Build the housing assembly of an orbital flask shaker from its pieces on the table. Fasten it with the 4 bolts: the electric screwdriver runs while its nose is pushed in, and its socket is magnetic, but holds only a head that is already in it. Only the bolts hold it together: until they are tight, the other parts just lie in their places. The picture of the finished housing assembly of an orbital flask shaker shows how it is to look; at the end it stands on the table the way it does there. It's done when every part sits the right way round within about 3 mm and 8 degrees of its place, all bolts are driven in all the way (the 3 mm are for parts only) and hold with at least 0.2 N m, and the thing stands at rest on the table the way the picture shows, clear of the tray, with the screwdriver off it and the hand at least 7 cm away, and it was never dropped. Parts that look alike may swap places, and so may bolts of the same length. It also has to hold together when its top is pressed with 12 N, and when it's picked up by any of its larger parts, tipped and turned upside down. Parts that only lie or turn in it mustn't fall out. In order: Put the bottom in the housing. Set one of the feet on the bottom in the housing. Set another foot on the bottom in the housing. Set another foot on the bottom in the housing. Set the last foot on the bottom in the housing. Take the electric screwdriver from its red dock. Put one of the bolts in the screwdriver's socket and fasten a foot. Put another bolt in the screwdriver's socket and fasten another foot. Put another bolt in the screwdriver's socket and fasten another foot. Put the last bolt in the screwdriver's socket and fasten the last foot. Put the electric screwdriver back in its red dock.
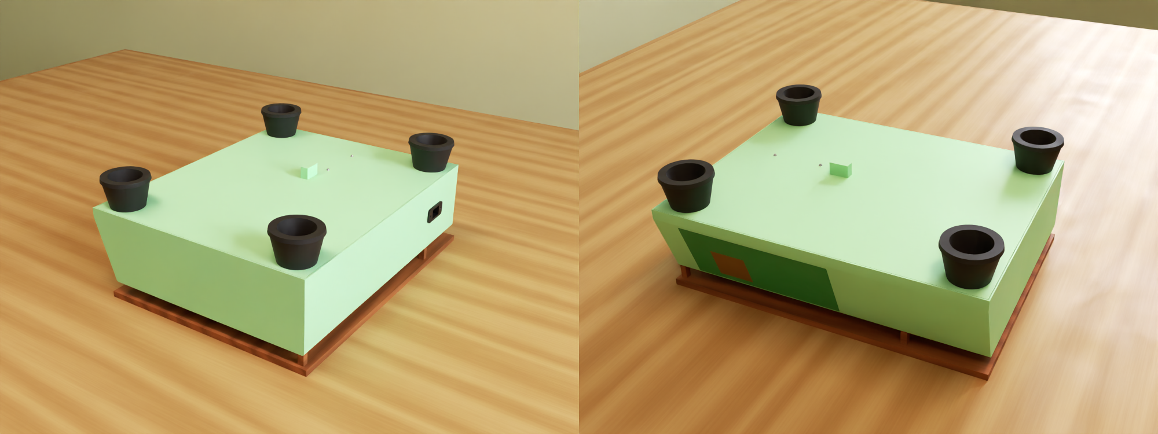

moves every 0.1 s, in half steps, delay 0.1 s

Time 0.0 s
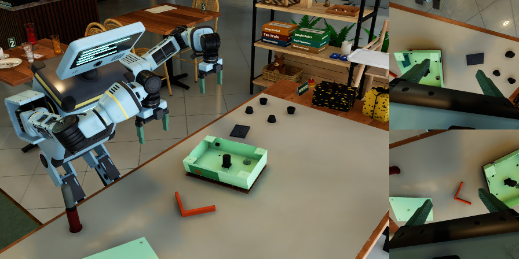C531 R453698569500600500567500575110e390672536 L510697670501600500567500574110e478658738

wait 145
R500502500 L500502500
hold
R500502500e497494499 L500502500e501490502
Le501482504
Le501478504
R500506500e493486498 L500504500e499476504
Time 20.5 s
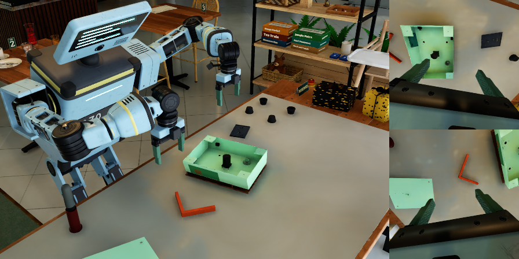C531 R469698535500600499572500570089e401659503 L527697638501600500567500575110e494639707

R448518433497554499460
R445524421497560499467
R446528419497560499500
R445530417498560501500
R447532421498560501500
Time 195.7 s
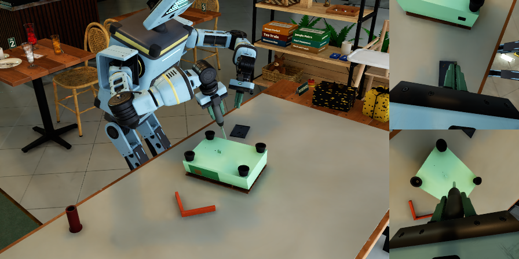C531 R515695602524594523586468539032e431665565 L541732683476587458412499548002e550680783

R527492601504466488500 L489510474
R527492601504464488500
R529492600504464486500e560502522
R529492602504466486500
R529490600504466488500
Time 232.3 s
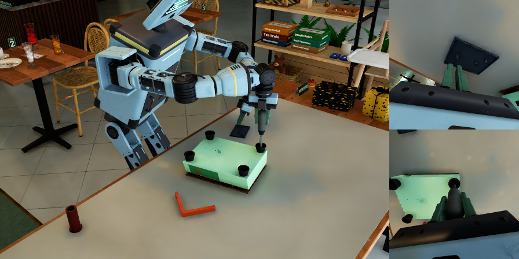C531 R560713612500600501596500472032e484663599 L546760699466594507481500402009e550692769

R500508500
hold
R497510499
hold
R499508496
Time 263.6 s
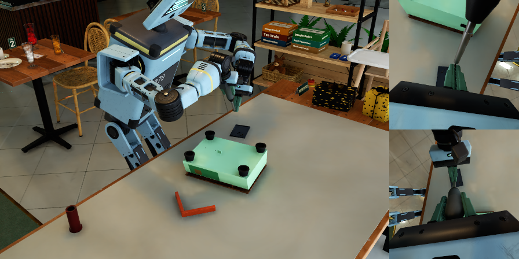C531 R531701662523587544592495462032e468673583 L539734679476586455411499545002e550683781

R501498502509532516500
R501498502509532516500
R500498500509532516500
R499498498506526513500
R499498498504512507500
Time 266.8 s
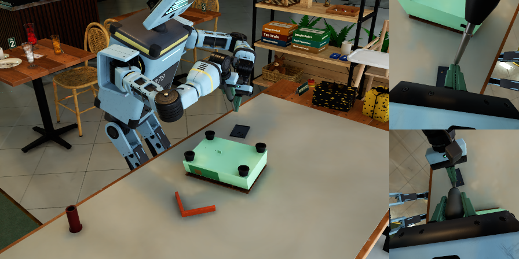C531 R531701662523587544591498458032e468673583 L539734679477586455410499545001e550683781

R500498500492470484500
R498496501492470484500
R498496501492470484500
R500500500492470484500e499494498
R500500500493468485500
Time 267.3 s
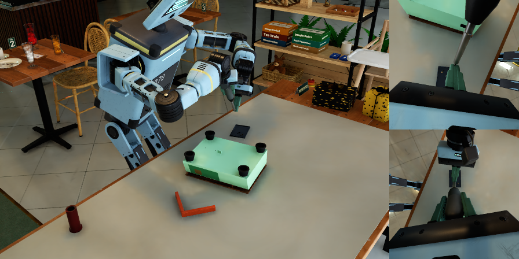C531 R531701662523587544597481486032e468674583 L539734679476586455411499545000e550683782

R500498500493470485500
R498500501492472484500
R498500501496482489500
hold
hold
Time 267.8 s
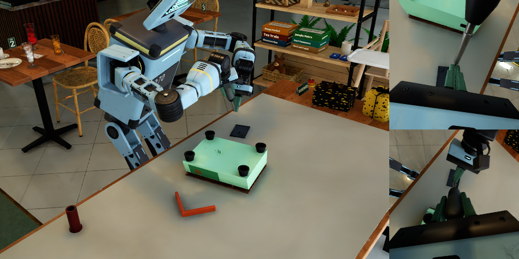C531 R530701662523587544595470510032e468673582 L539734679476586455411499545000e550683781

hold
hold
hold
hold
R501500502500500500500
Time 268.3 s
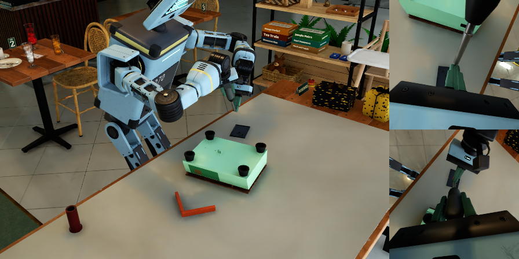C531 R530701662523587544595470510032e468673582 L539734679477586455410499545000e550683781

hold
hold
hold
hold
hold
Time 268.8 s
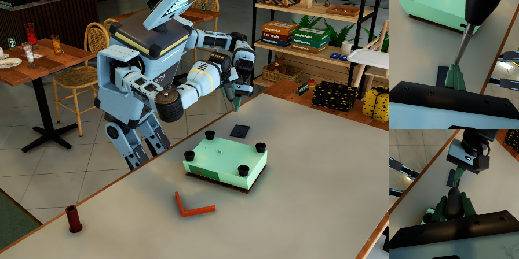C531 R531701662522587544595470510032e468673583 L539734679477586455410499544000e550683781

hold
hold
hold
hold
R500500500
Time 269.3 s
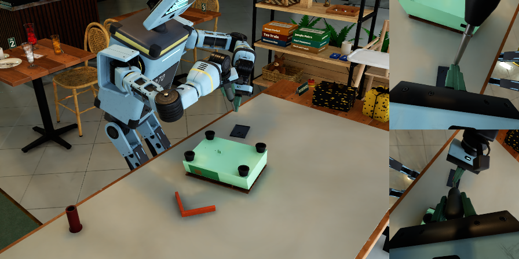C531 R531701662523587544595470510032e468673583 L539734679477586455410499545000e550683781

R500498500
L500500500498500501515
hold
R500500500
hold
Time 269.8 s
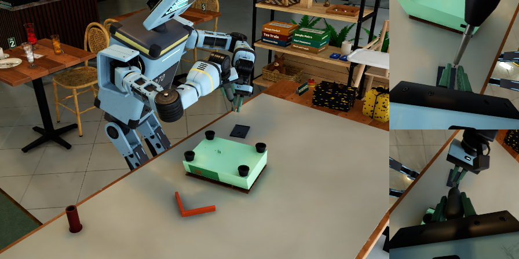C531 R531701662523587544595470510032e468673583 L539734679476586454411499545015e550683782

hold
hold
hold
hold
hold
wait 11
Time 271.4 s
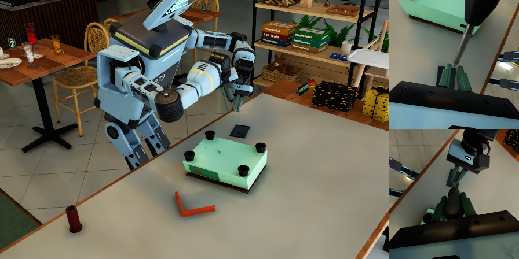C531 R531701662523587544595470510032e468673583 L539734679476586454410499545015e550683782

hold
hold
hold
hold
hold
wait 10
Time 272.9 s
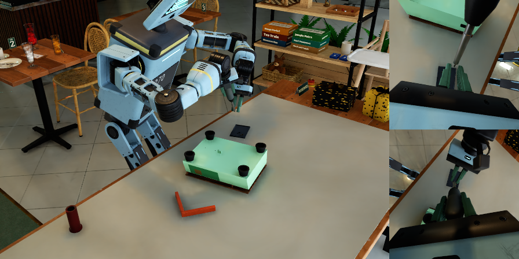C531 R531701662523587544595470510032e468673583 L539734679476586454411499545015e550683782

hold
hold
hold
hold
hold
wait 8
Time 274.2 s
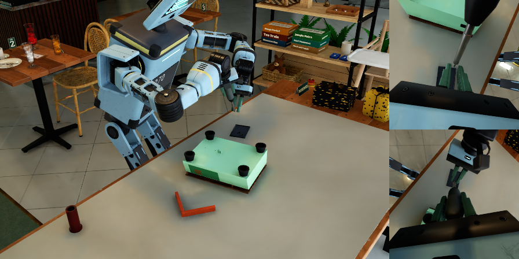C531 R531701662523587544595470510032e468673583 L539734679476586454411499545015e550683782

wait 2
R497494499
R493482492
R487472481497504503500
R472474467487514511500
R454482456477524518500 L501496502
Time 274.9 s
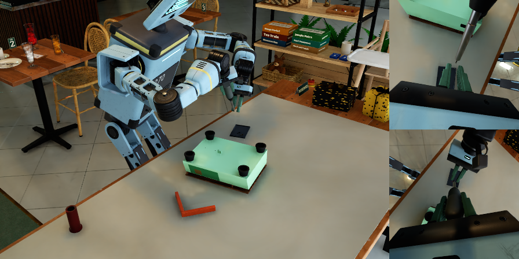C531 R529698660522587543595471509032e467671581 L539734679476586454411499545015e550683782

R441492450472532524500 L506482511502498499500
R436502447469536527500 L511472520504490499494
R437504449467536528500 L514482517510470499500
R443508455468532525500 L512502511518454498500
R459522465477524518500 L510516505520446498500
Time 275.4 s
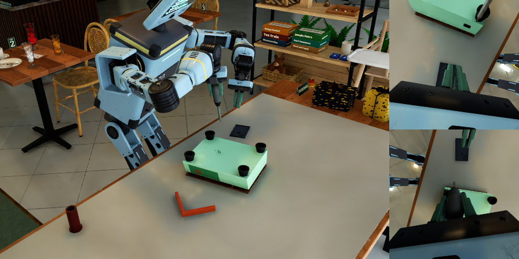C531 R514696647510599514599492485032e464661579 L541730682482588455406498535008e550680784

R475536475485516513500 L508524504520442498500
R487540487492508507500e497508499 L508526504523440499500
R494534496 L505522503521440501500
R498524501500502500500 L503522503520442504500
R498518501 L502526506521442508500
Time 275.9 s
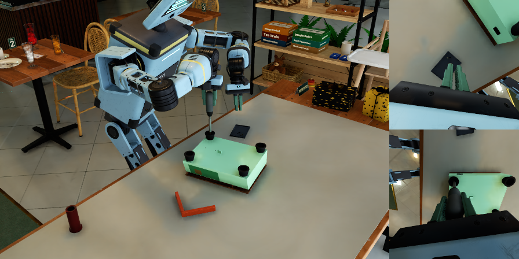C531 R508705641501600500596499473032e463661579 L543735683504595470402498481008e552680776

R500508500 L504524505520440510500e507506458
R500504500 L501524504518442511500
R498502501 L499524504516442511500
L497522505515442514500
L496524506514442517500
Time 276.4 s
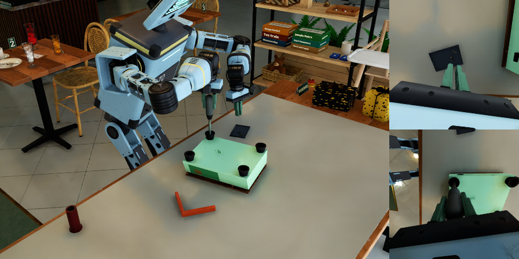C531 R507708641501600500596499472032e463663579 L544742684506599491427498431008e553683765

L497522503510442518500
L496522499508442518500
L495522497507442521500
R500500500 L495522497505440522500
L496520499502442520500e494516508
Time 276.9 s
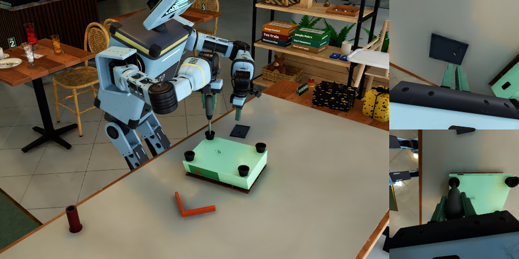C531 R507708641501600500596499472032e463663578 L543748685490599500475498403008e551689762

L496520499501442521500
L497522497498442520500
L496526495496444520500
L498530492495450518500
L501536496497468511500
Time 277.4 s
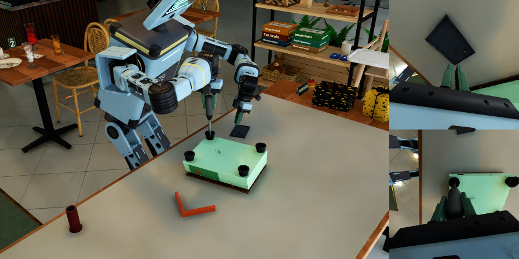C531 R507708641501600500596499472032e463663578 L541754684473596490531498405008e549695766

L501536497499486504500
L501522497
L499508498500500500500
hold
hold
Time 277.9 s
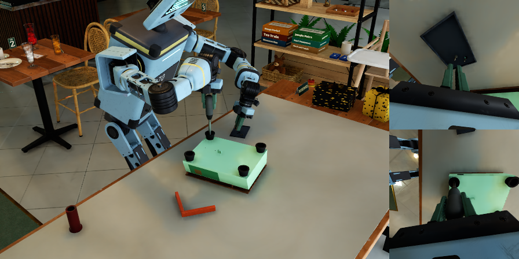C531 R507708641501600500596499472032e463663578 L542761683469594484545500411008e547699767

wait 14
R500504500
R498506501
hold
R500506500
hold
R500506500
